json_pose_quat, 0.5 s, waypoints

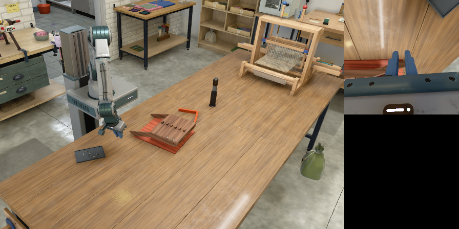R 417 -192 860, -7 35 -93, -98 -22 -1, 12. Base. Camera 1400 -1061 1863, -50 67 -55, 79 62 4
{"arm": {"position": [0.417, -0.192, 0.860], "rotation": [0.118, -0.768, 0.613, 0.142], "gripper": 0.012}, "base": [0.000, 0.000, 0.000]}

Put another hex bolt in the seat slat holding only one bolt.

{"arm": {"position": [0.333, -0.287, 0.855], "rotation": [0.289, -0.574, 0.735, 0.219]}}
